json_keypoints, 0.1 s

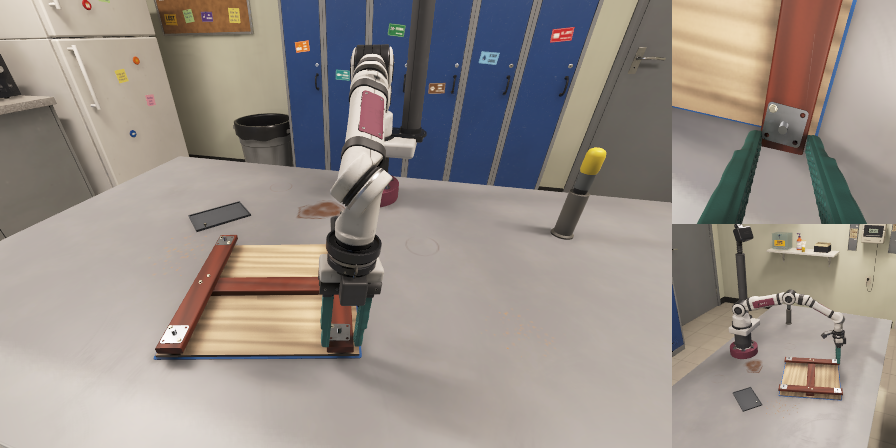R 568 69 42, 9 -8 -99, -38 92 -11, 38. Camera 867 158 434, -81 -26 -52, -29 96 -2
{"arm": {"points": [557.2, 78.7, 161.3, 579.1, 42.7, 45.3, 557.3, 96.1, 39.1]}}

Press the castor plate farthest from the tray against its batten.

{"arm": {"points": [556.7, 80.0, 160.4, 576.0, 50.7, 43.6, 559.3, 91.3, 38.9]}}
